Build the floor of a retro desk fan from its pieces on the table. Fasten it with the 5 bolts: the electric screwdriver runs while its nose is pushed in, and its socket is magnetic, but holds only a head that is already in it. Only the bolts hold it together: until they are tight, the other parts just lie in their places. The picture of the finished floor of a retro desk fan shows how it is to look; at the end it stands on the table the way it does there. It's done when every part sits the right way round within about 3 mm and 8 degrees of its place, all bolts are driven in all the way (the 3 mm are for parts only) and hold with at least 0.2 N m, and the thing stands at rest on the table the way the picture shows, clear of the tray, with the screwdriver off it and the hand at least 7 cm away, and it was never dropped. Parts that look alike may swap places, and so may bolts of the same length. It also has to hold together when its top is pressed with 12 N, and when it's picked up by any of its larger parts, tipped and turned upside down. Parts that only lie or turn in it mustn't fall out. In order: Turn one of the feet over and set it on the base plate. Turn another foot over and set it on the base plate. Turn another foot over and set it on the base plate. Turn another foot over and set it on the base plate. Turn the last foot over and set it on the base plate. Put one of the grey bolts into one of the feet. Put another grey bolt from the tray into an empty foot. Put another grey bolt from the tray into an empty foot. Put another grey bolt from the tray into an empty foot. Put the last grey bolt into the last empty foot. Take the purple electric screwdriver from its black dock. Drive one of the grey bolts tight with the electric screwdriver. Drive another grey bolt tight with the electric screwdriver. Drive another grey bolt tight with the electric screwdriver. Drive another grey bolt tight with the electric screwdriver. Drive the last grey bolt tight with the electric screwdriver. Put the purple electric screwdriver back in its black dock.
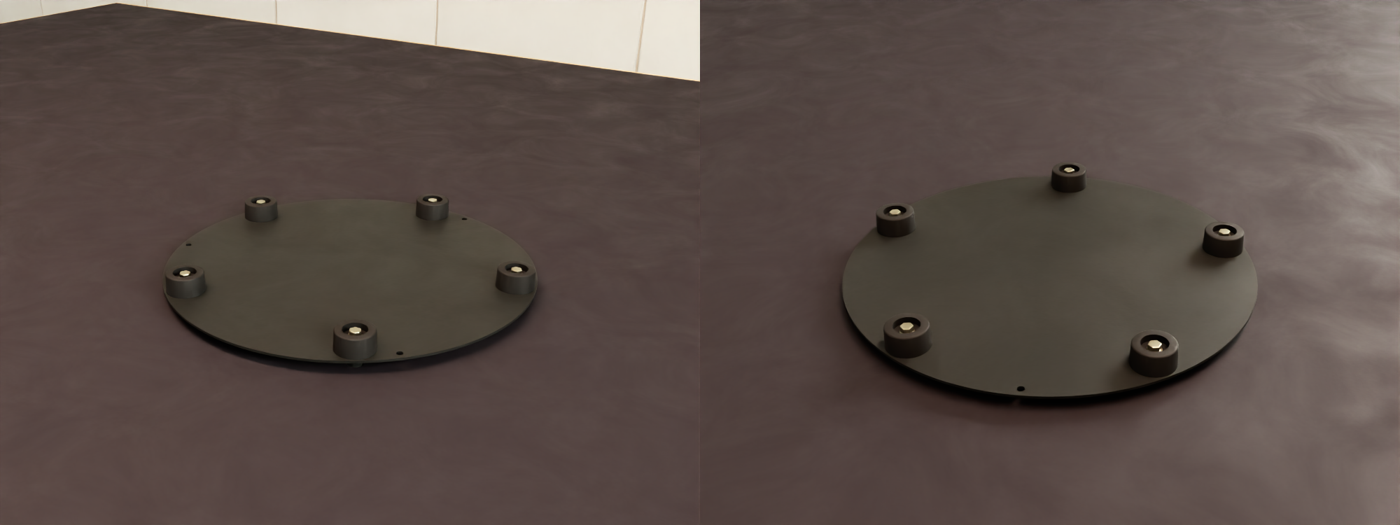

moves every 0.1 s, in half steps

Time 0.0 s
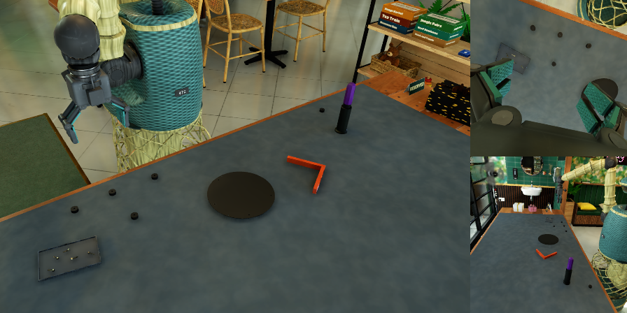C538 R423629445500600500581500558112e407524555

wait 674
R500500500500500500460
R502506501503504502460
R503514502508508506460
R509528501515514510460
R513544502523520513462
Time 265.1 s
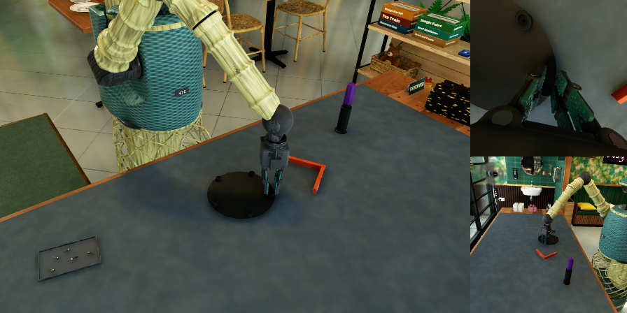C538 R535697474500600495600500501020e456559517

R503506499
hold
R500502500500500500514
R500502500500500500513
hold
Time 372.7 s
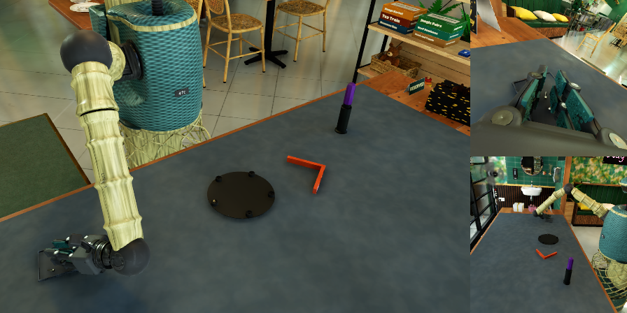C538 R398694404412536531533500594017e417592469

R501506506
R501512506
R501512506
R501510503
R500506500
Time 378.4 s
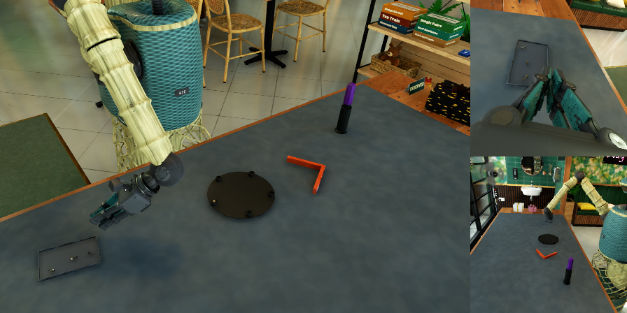C538 R422685427426564480474500597006e407558493

R568482560512450472500
R572488558516450472500e424466530
R573492559518450474500
R574496555520450475500e424494509
R572498554520450477500
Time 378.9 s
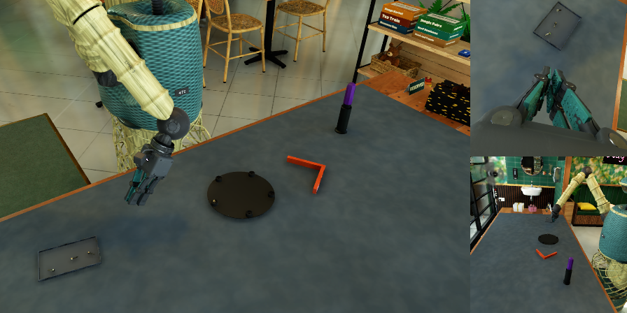C538 R442682443459583462432500573006e388549501

R574502555523448480500e428518485
R577506554527448482500
R579510551527448485500
R580512549529448486500e462546457
R582512551531448490500
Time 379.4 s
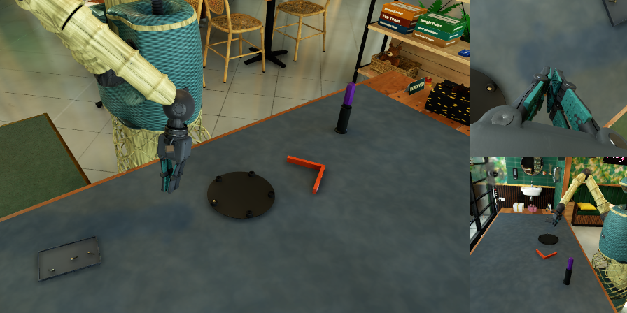C538 R463683459490595471405499531006e375556495

R581514548532448492500e490558443
R583516549531450497500
R584520550530450499500e530562441
R583524549529452500500
R577528547528456502500
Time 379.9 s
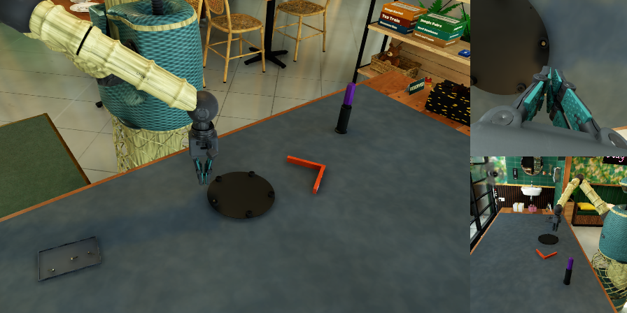C538 R486688473500600496401499483006e382570481

R562528540522466503500
R546524529517474504500
R528518516511484502500
R513514506506492502500e510522485
hold
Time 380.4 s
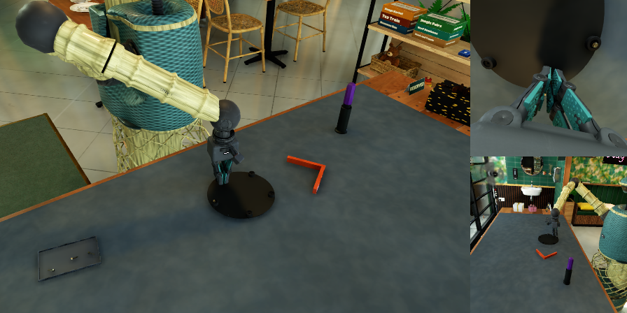C538 R496693480496600509408500462006e393578474

R500502500
hold
hold
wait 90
R502502501
R502506501
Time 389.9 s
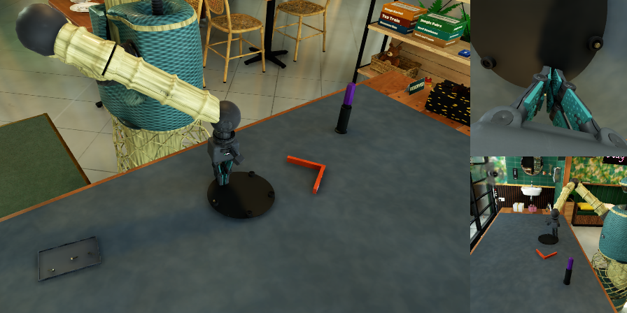C538 R497694480496600509408500462006e393579474

R502506501
R501504503
R499502502
R499502502
R499502502
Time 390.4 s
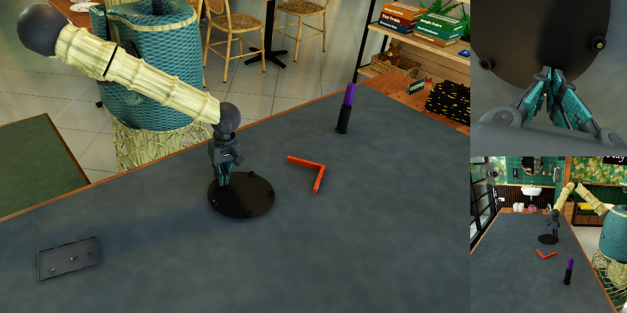C538 R497695480496600509408500462006e394579473

R500502500
hold
R502500501
hold
hold
R500502500
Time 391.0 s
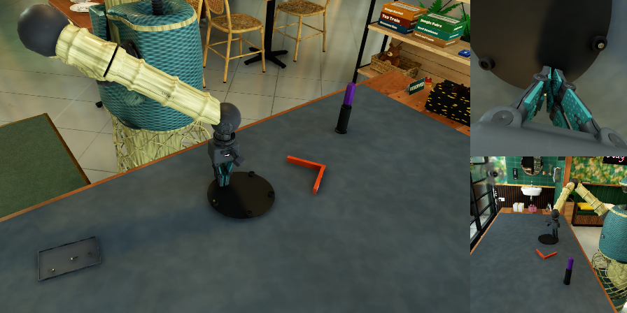C538 R497695480496599509408500462006e394579473

hold
R500504500
hold
R500500500
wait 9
R500500500
hold
hold
R502500501
hold
hold
R499502502
hold
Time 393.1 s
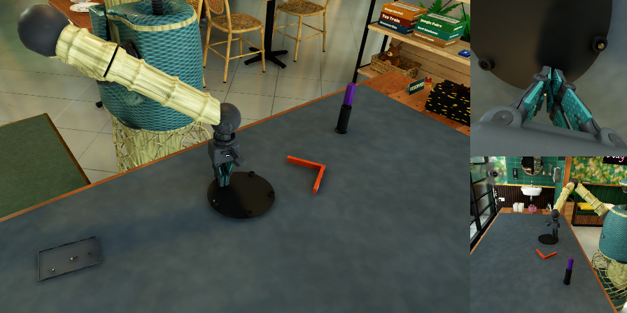C538 R497695480496600509408500462006e394579473

R497502501
hold
hold
R503500499
R503502499
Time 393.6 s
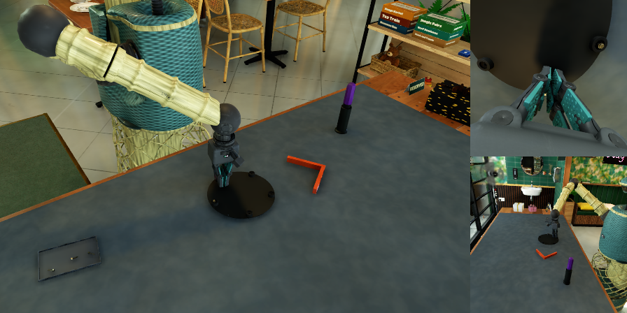C538 R497696480496600509408500462006e394580473

hold
R500502500
R499502502
R499502502
hold
R501500503
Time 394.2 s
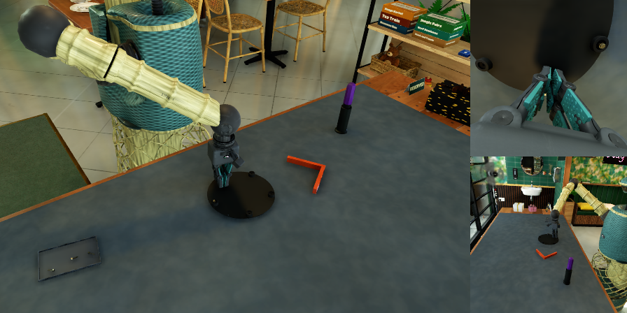C538 R496696480496599509408500462006e394580473

hold
hold
hold
hold
hold
hold
hold
hold
hold
hold
hold
hold
hold
hold
hold
hold
hold
hold
hold
hold
hold
hold
hold
hold
hold
hold
hold
hold
hold
hold
hold
hold
hold
hold
hold
hold
R500500500
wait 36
R500500500500500500506
hold
hold
hold
hold
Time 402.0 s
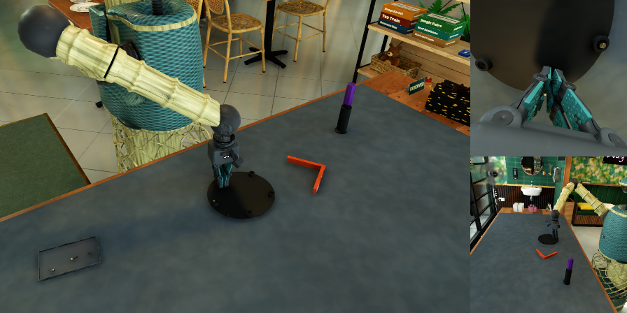C538 R496697480496599509408500462007e394580473

hold
R500498500500500500508
R502492501
R502486501
R503484502
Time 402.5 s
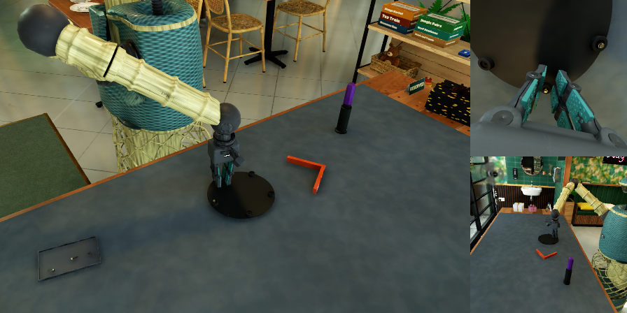C538 R497695480496600509408500462020e394579474

R503486502
R503490499
hold
hold
R502500501
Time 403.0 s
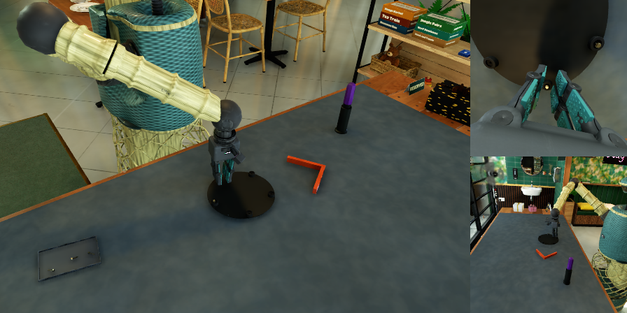C538 R497693480496599509408500462020e394578474

hold
hold
hold
hold
hold
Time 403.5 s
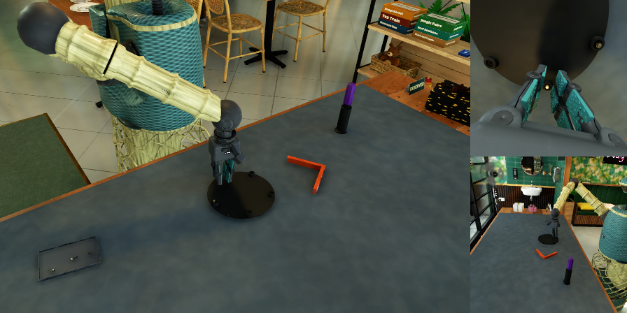C538 R497693481496599509408500462020e394578474

hold
hold
hold
hold
hold
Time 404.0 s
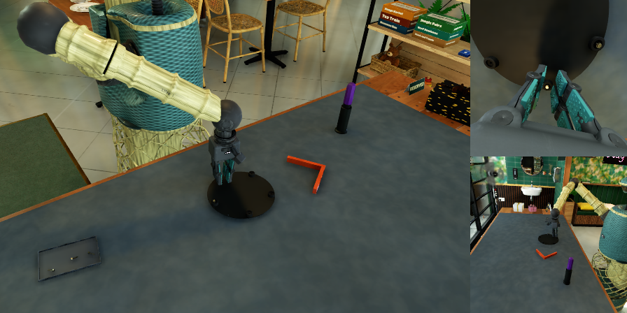C538 R497693481496599509408500462020e394578474

hold
hold
hold
hold
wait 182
R500496500
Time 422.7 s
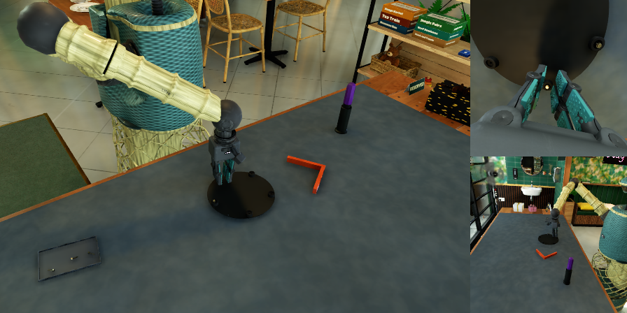C538 R497693481496599509408500462020e394578474

R500490500
R490482493497506498500
R478474483494512498500
R460470470489520498500
R443472456485530494500e431472523
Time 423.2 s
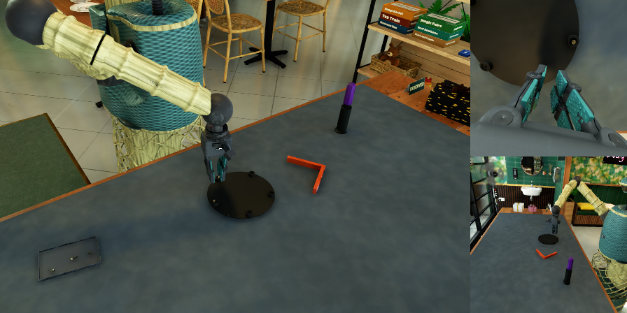C538 R491687475499600503404500473020e387574477

R428474446482538495500
R419480441478542497503
R417486437476546500500e445462542
R417488434474546502494
R415490433475546505500e473462540
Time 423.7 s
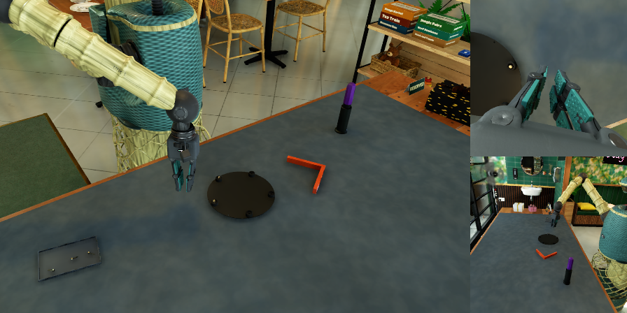C538 R468683458498598482401501515018e369565487

R417490434476548508500
R417490437474548509500e502462536
R418492439475548512500
R416498438475548515500e529470525
R418502435477548516500
